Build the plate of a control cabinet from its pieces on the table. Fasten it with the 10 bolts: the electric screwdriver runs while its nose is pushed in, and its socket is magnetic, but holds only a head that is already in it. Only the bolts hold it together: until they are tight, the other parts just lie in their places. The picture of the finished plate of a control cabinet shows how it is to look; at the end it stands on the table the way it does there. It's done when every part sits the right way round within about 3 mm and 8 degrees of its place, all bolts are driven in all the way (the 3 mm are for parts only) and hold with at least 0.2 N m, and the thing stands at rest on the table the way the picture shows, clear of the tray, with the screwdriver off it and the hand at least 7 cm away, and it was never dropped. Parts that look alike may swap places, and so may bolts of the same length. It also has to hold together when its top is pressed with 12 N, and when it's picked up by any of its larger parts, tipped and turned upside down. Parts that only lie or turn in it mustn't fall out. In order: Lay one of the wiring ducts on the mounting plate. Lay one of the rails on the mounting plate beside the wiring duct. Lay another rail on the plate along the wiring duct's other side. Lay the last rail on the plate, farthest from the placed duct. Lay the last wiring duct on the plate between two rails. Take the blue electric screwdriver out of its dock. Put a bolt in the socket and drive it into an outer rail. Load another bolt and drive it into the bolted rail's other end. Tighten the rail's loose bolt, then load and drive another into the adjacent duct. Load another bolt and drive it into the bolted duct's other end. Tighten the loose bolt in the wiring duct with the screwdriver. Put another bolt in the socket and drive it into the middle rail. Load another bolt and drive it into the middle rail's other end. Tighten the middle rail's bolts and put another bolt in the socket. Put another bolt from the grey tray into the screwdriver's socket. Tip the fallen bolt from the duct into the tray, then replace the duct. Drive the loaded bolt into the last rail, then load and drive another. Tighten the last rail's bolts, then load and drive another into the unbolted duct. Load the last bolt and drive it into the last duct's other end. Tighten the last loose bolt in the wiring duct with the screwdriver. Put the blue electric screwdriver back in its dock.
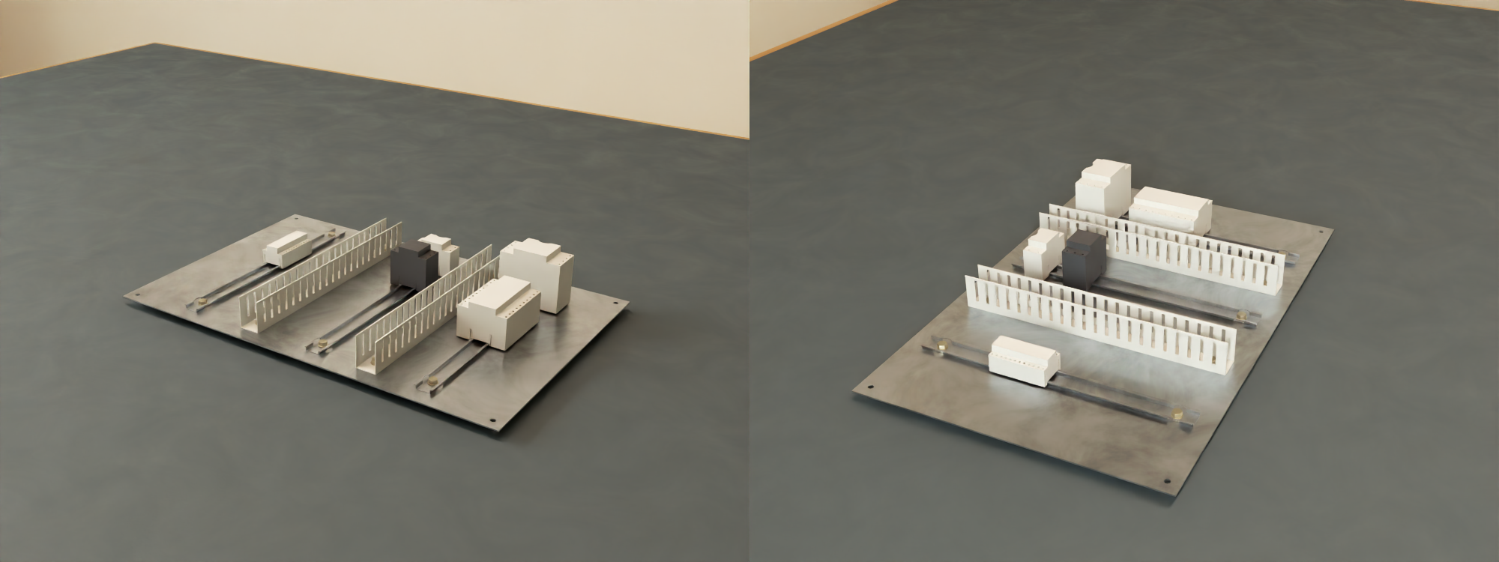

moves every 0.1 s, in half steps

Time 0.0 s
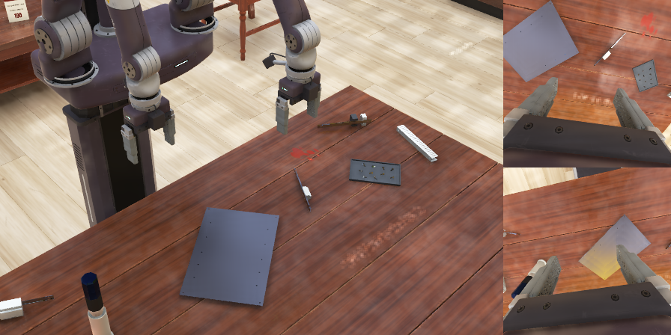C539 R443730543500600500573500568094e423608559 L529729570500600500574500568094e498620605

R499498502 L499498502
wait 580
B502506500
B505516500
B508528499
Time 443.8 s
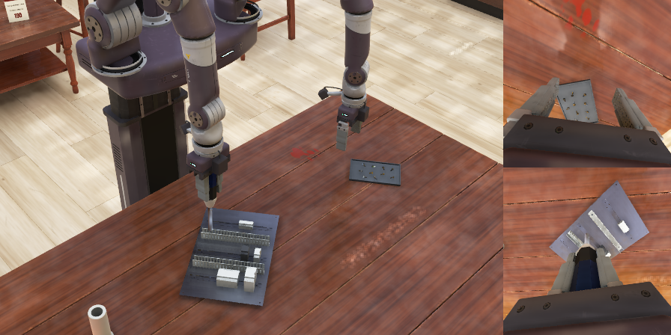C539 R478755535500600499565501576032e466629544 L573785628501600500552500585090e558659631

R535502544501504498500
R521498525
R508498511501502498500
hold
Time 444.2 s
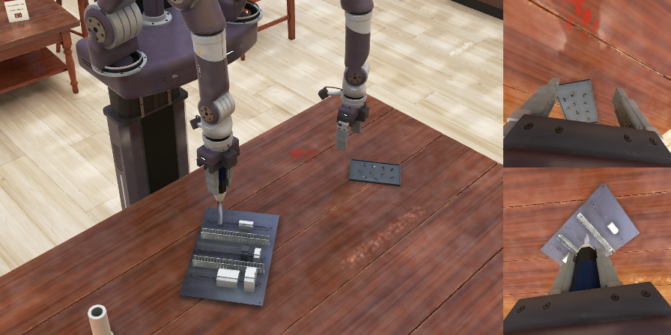C539 R482755539500600500567500575032e470629548 L573785628501600500552500585090e558659631

hold
hold
L497498501
B500501499
B499508491
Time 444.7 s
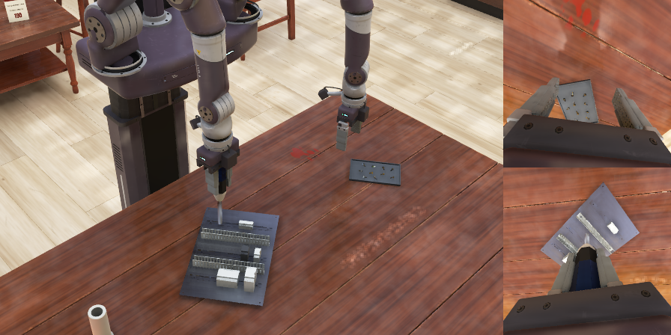C539 R482755539501600500567500574032e470629548 L573785627501600500553500585090e558659631

B499522475
B499537459
R505494507499500502500 B499545450
B498544451
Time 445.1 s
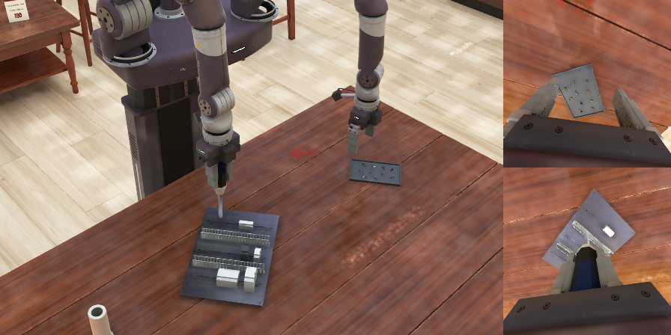C539 R483755546500600500575500566032e471629555 L584785623501600500562500578090e568659628

B498535461
B499519478
hold
hold
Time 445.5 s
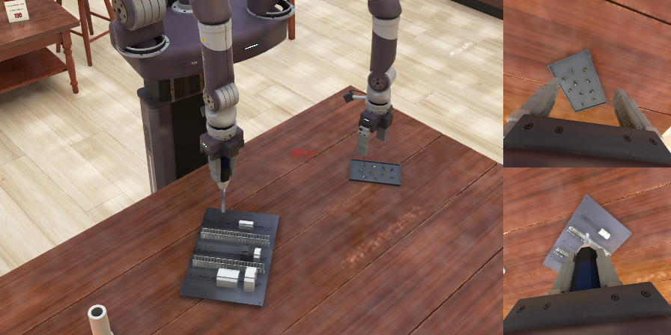C539 R483755549500600500579500561032e472629560 L588785620500600500567500575090e574659626

hold
hold
hold
hold
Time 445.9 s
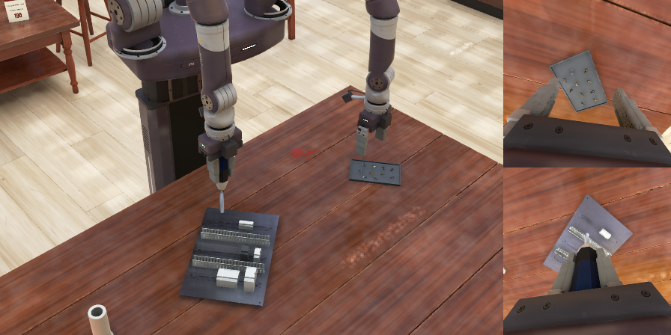C539 R483755550500600500579500562032e473629560 L588785620500600500567500575090e574659626

hold
hold
hold
hold
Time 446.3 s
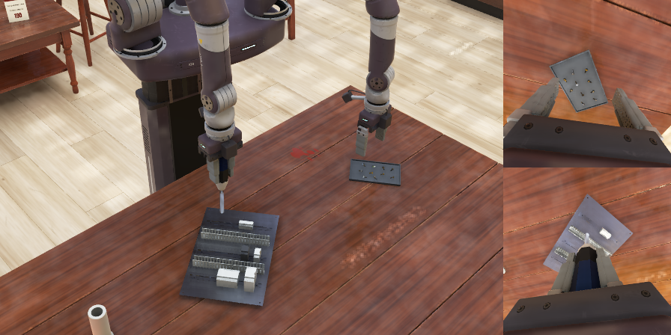C539 R483755549500600500579500562032e473629560 L588785620501600500567500575090e574659626

hold
L499498502
hold
R497496501
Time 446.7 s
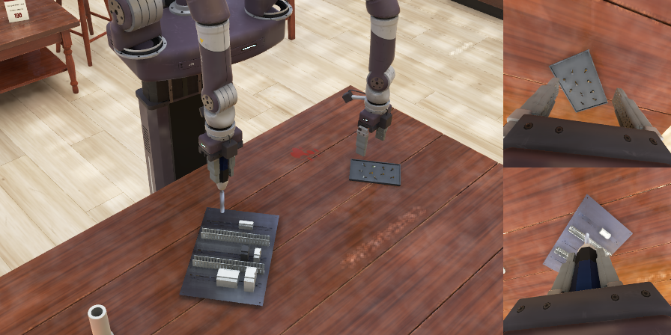C539 R483755549500600500579500562032e473629560 L588785620500600500567500575090e574659626

hold
Re491502509
R497496501
Re489504512 L497496501
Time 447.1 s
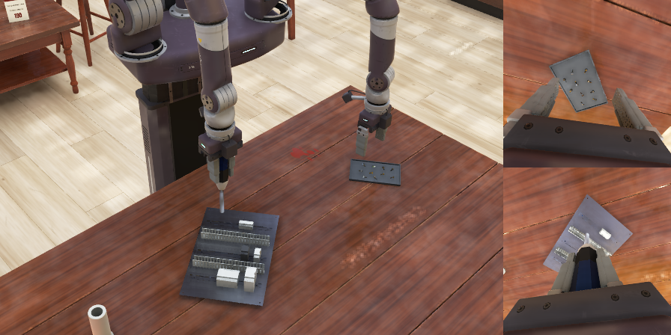C539 R483754549500600500579500562032e471630562 L588785620501600500567500575090e574659626

hold
Re489506512 Le492502502
Re485504515
R497496501e484508516
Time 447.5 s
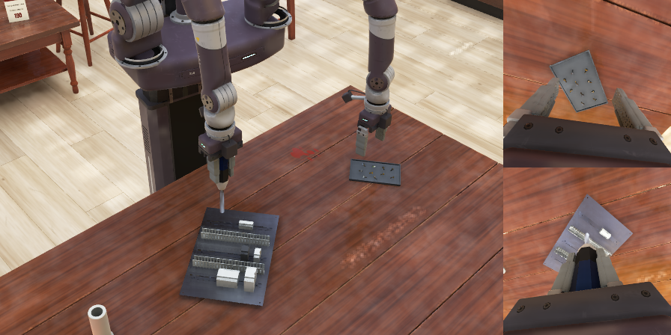C539 R483755549500600500579500562032e469630564 L588785620501600500567500575090e572660627

Re484506516 L499496502e491502504
Re484510516
Re483510518 Le488504505
Re482512520
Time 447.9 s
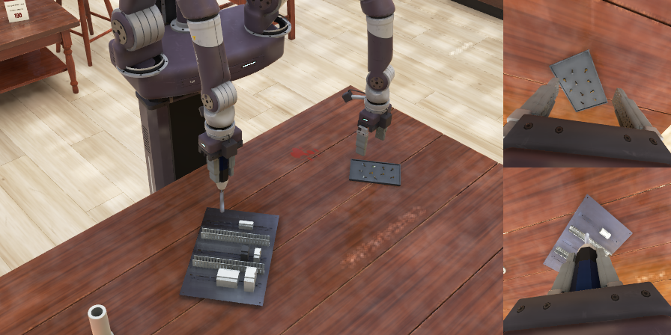C539 R483754549500600500579500562032e466632568 L588785620501600500567500575090e570660628

Re480514521 Le485506506
Re479516522 Le483506506
Re479516522 Le483506506
Re479518522 Le483508506
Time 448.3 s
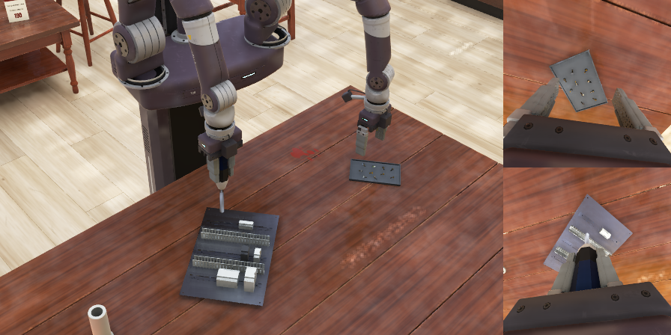C539 R483754549500600500579500562032e461635573 L588785620501600500567500575090e567661629

Re478520524 Le482508508
Re478522524 Le479510509
Re478524524 Le479510509
Re478526524 Le479510509
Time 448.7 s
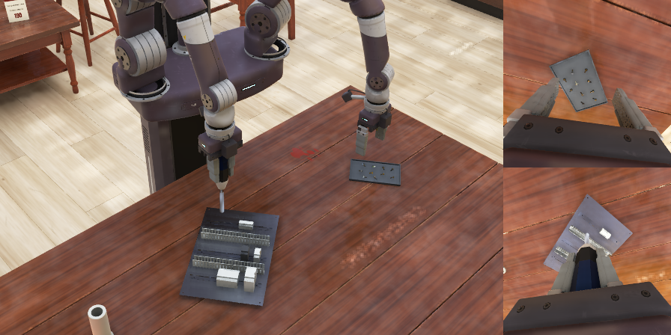C539 R483754549500600500579500562032e456639578 L588785620501600500567500575090e562663631

Re479526522 Le479512509
Re479526522 Le479512509
Re480528521 Le479514509
Re480528519 Le479514509
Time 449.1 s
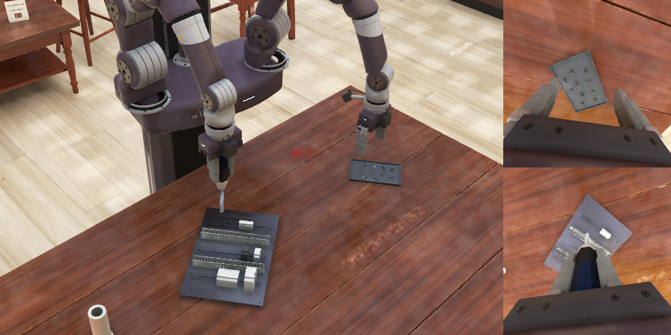C539 R483754549500600500579500562032e451645583 L588785620501600500567500575090e558665633

Re482528520 Le479514509
Re483528518 Le479514509
Re484528516 Le482514508
R499498502e485526515 Le483514506
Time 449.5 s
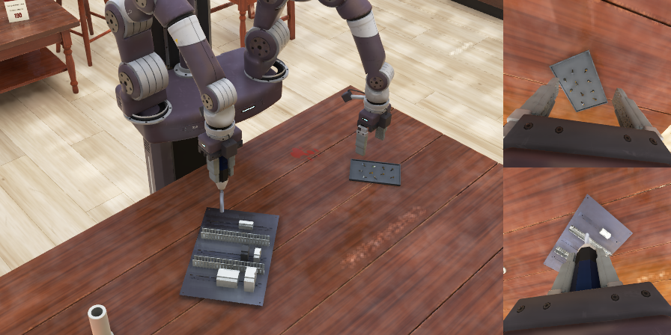C539 R483754549500600500579500562032e447650587 L588785620501600500567500575090e553668635

Re488524514 Le484514507
Re489522512 Le484514507
Re490522510 L497500501e485514506
R497498501
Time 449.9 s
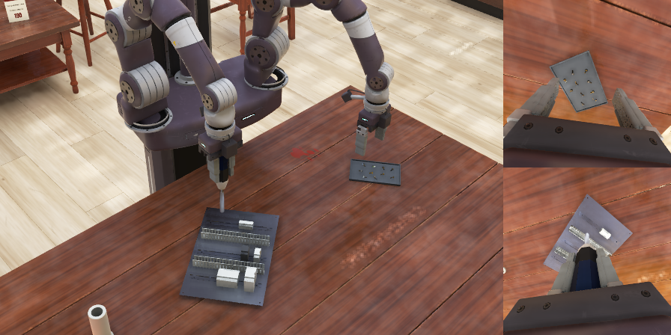C539 R483754549500600500579500562032e445655590 L587785620501600500567500575090e550671637

Re493516508 Le491510504
hold
R497500501e494516506 Le491512504
hold
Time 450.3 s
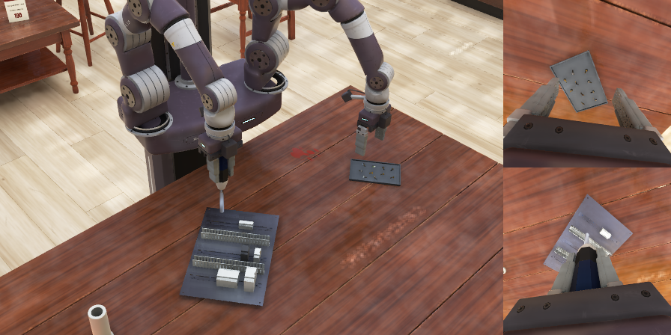C539 R483754549500600500579500562032e444658591 L588785620501600500567500575090e548672637

hold
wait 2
R499498502
hold
hold
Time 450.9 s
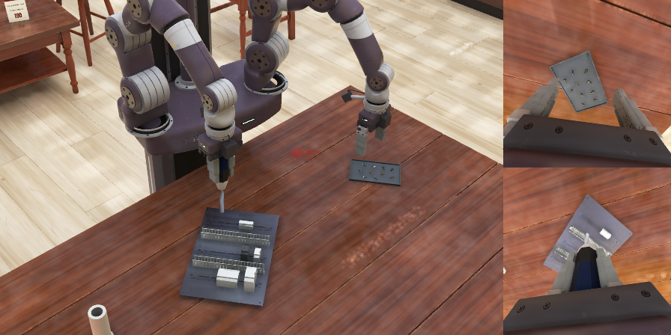C539 R483755549500600500579500562032e443658591 L588785620501600500567500575090e548673638

hold
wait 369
L500500500500502500503
L500500500500506500500
L501500498500510500491
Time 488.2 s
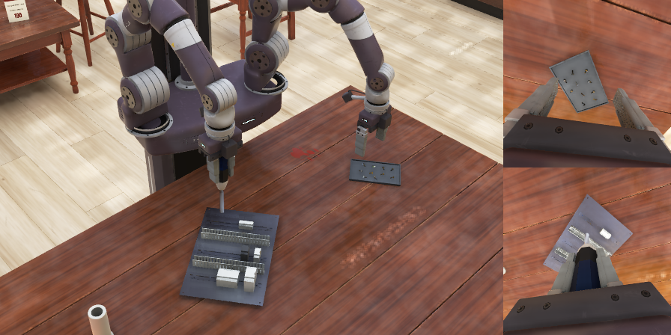C539 R483755549500600500579500562032e443658591 L588785620500600500569500573093e548673637

L502500496500518500500
L506502494499528502490
L506504494499534502500
L506506494499536502494
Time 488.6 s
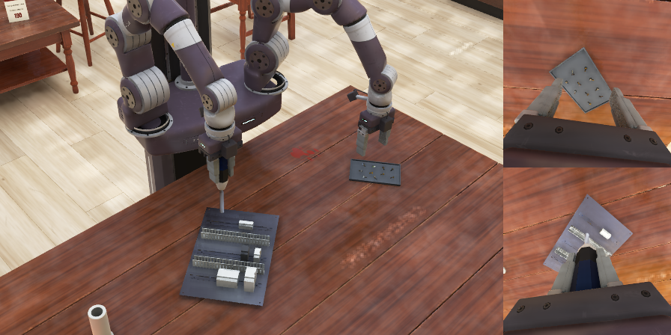C539 R483755549500600500579500562032e443658591 L589786619499600500582501557073e550674636

L507504492497538501500
L507504492497538501495
L507504492500538500500
L507504492500538500494
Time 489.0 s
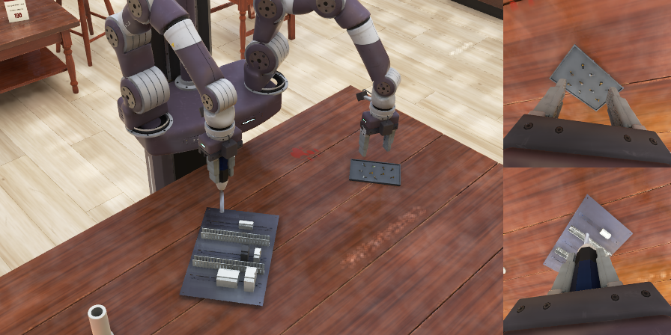C539 R483755549500600500579500562032e443658591 L591787617498600500595502531062e552676635

L505504491497538501500
L508504490497538501495
L507504492497538501500
L505504491497536501495
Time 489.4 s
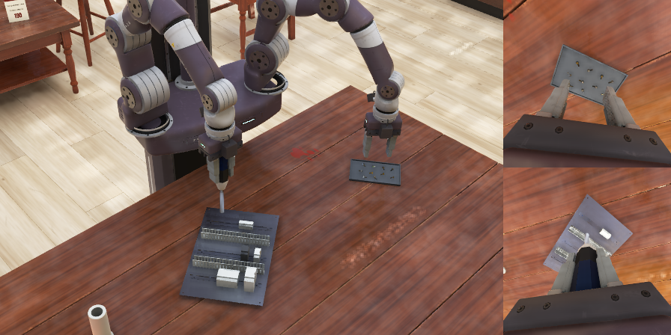C539 R483755549500600500579500562032e443658591 L593789615497600499600503504052e554678634

L505504491497536501500
L507504492500538500494
L507504492498538499500
L505504491497538501495
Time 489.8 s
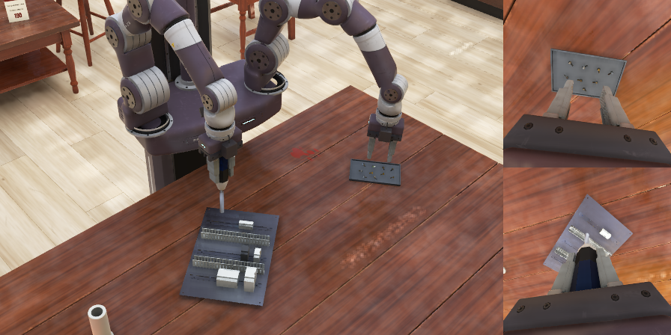C539 R483755549500600500579500562032e443658591 L594790613496600499597503476041e556679633

L507504492497538501500
L507504492497538501494
L507504492497536501500
L505504491497536501495
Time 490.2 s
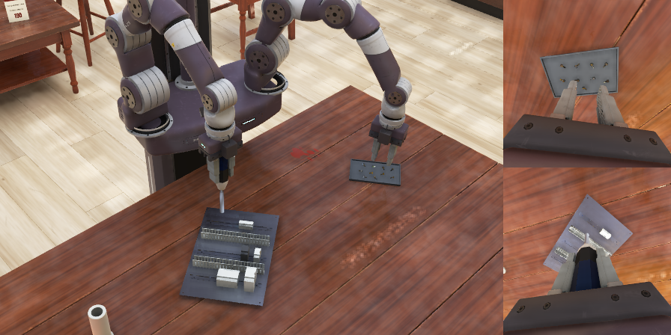C539 R483755549500600500579500562032e443658591 L596791611495600499588504453035e558681631

L507504492497538501500
L507504492496538500495
L506504494496538500500
L508504493496536500494
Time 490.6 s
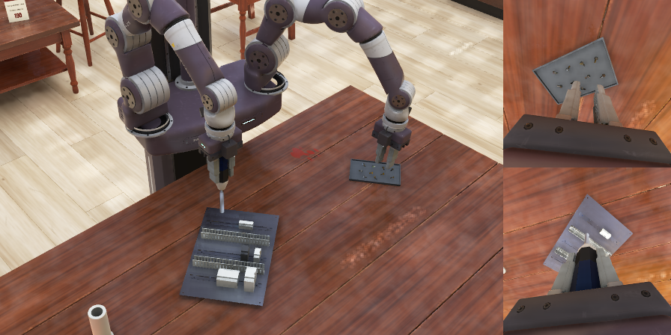C539 R483755549500600500579500562032e443658591 L598793609494600498569503428019e559683630

L508504493497536501500
L507504492497538501495
L505504491496538500500
L505504491496536500496
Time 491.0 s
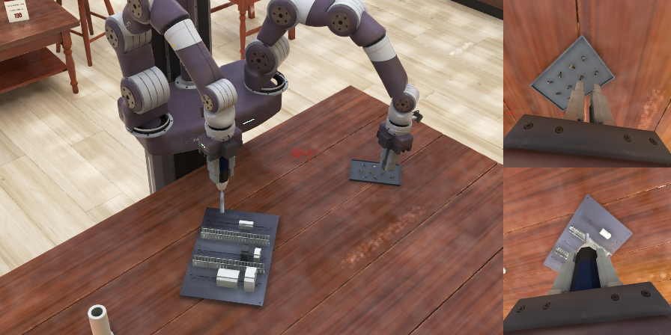C539 R483755549500600500579500562032e443658591 L599794607492600498547501412010e561686629

L506506494496534498500
L505512496498532499500
L503518495497524501500
L502520496497514501500
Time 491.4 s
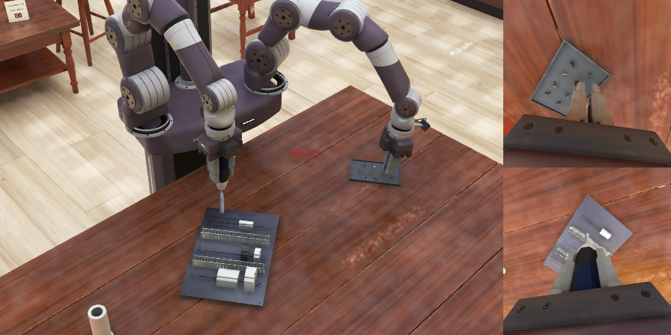C539 R483755549500600500579500562032e443658591 L601798606491600498528500404010e563688628

L500520500498506499500
L499514502498502499503
L497506501
L497500501501500498496
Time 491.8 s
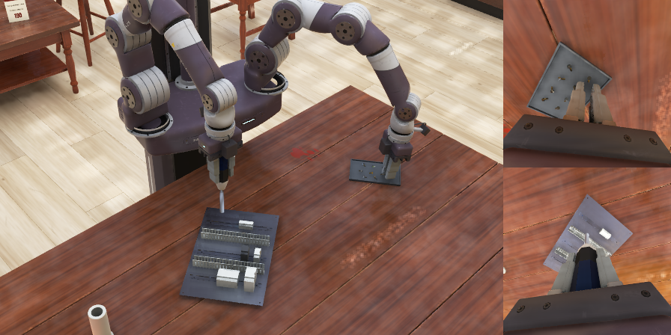C539 R483755549500600500579500562032e443658591 L601800606492600497526499403013e565691627

hold
hold
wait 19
L498500499
L498506499
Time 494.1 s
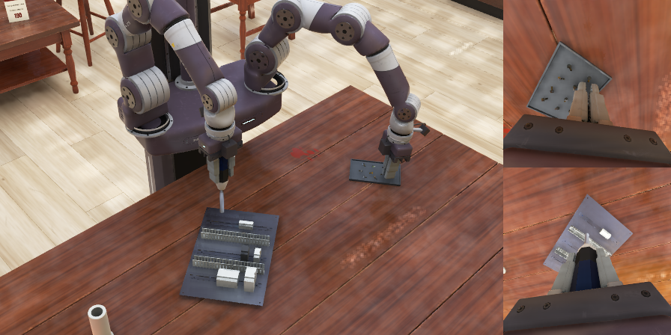C539 R483755549500600500579500562032e443658591 L601801606492600498526500403008e564691627

L498510499
L496510500
L496510500
L497508501
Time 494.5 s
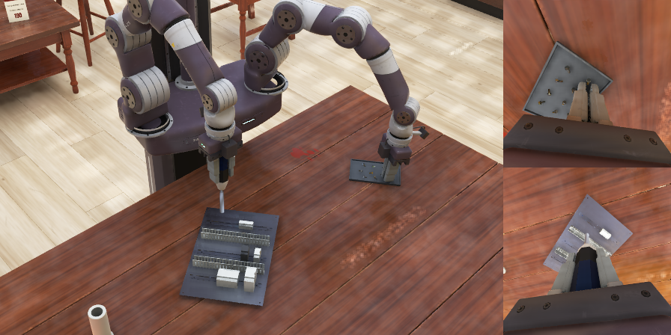C539 R483755549500600500579500562032e443658591 L600803605492600498526500403008e565693627

L497506501
hold
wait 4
L499502502
L498500504
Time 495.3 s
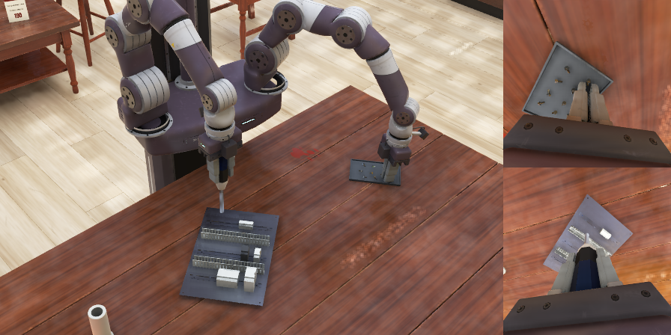C539 R483755549500600500579500562032e443658591 L600803605492600498526500403008e565693626

L498498504499500502503
L498498504499500502503
L499498502500500500497
L501498503
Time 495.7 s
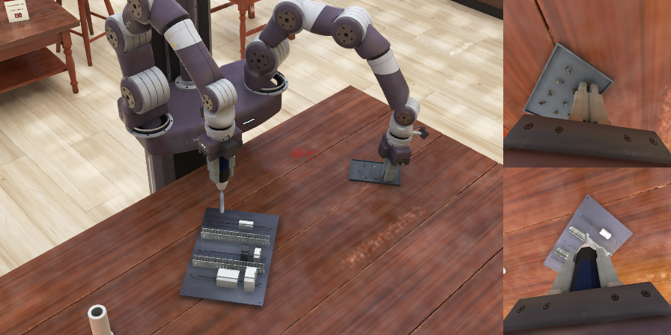C539 R483755549500600500579500562032e443658591 L600803606491600498526500403005e565693627

L504500502
hold
L504500502
hold
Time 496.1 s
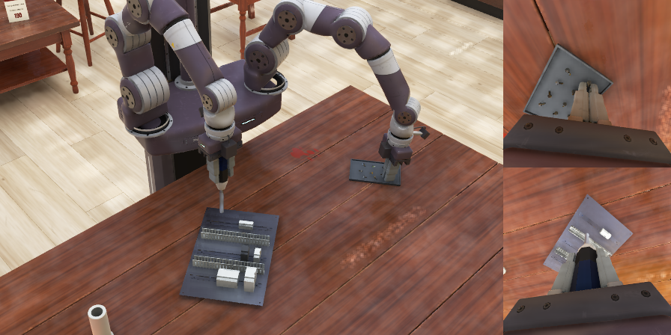C539 R483755549500600500579500562032e443658591 L601803606492600498526500403005e566693627

L501500503498500499495
hold
hold
L497498501
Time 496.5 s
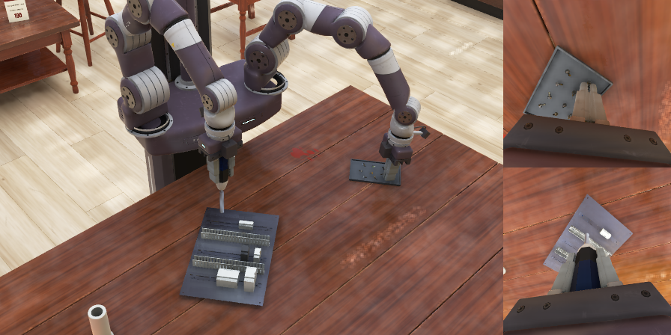C539 R483755549500600500579500562032e443658591 L601803606492600497526499403002e566693627

L497494501
L497486501
L497476501
L497468501
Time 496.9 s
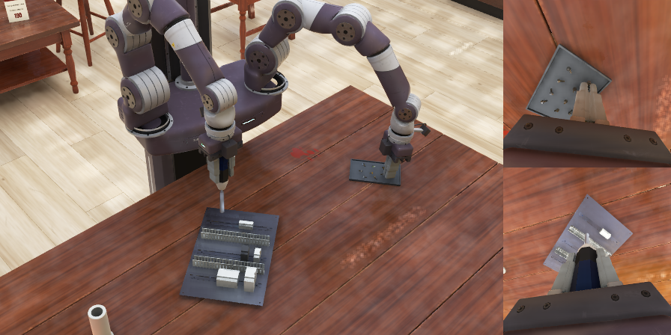C539 R483755549500600500579500562032e443658591 L601800606492600497526499403002e565691627

L499464502
L500472500
hold
L497496501
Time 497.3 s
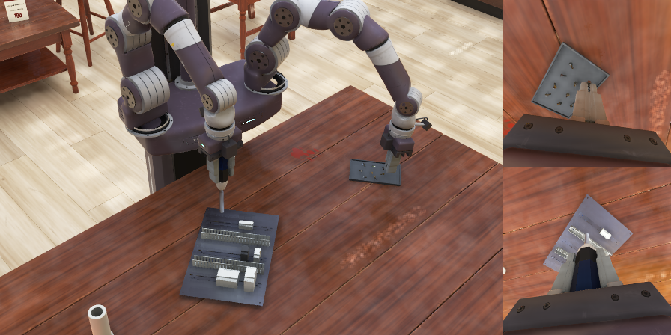C539 R483755549500600500579500562032e443658591 L601796606492600497526499403002e563688628

hold
hold
hold
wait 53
L497498501500496500500
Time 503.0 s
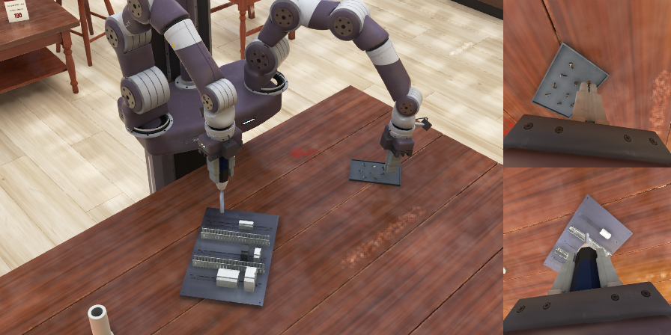C539 R483755549500600500579500562032e443658591 L601796606492600497526499403002e563688628

L496496498502492501500
R501496503501500498500 L491496495501484503500
R503496504504500497500e506492494 L483494493501476503500
R503496504505500496500 L476494489501470503500e488498498
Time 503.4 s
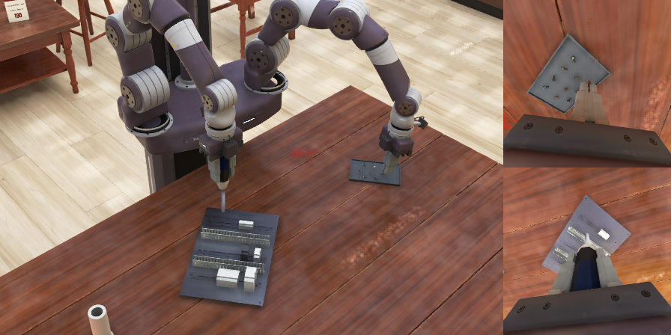C539 R484754550501600501579498562032e444658591 L599795605491600497539501408002e563687628

R505496503505502496500e507492492 L475494487502464505500
R506496506506502494500 L473494487502462505500e489498496
R508496507506500494500e508486489 L477488487502462505500
R509500509508500493500 L474494488503462506500e488498498
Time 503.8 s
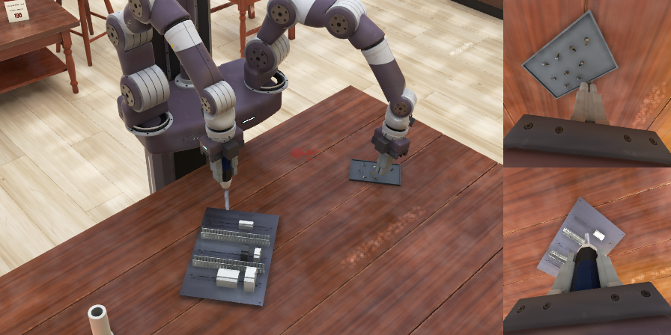C539 R485755551504600505579493561032e444657589 L595795602488599495560503420002e561686627

R512494507509502491500e509490487 L477490487503462506500
R511498508509502491500 L473494487503462506500e489498496
R514494508508502490500e507490488 L475490484502462505500
R513498509509502491500 L472494485503462506500e489498496
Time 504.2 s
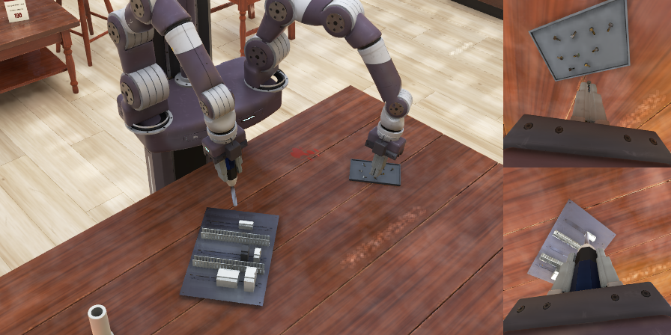C539 R489754552511599512579484559032e446657587 L589793598485599493582508443002e559684626

R514494508510504490500e507492488 L476490485503462506500
R513500509510504490500 L475494487505464507500
R514494508508504489500 L475490487505464507500e490496497
R514496508508502489500e503498490 L474494488505462507500
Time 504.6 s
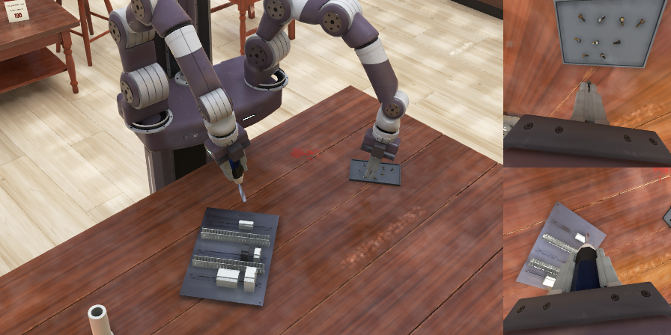C539 R492755554519596519579473555032e446656585 L584792595482598493594514468002e557683624

R514494508508504489500 L474490488505462507500e488494498
R514496508508504490500e508492486 L475490487505462507500
R513498509508504490500 L473494487505462507500e489498496
R514492508507504488500e505492491 L476490485506464506500
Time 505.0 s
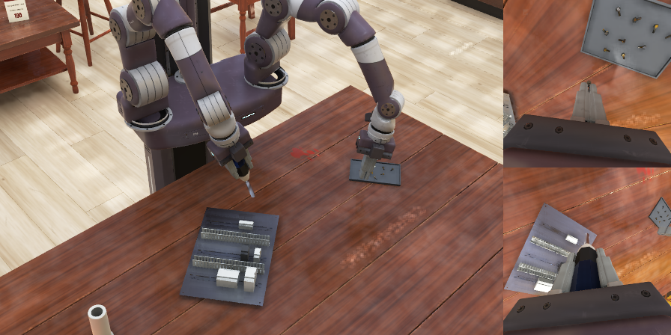C539 R495754555526594523578466552032e447656583 L580790593480598491598519493002e555681623

R513496509507506488500 L474494488507464508500e489498496
R514494508507506488500e504498493 L475490487507464508500
R515496510508506490500 L474494488507462508500
R516494509506506489500 L476490485506462506500
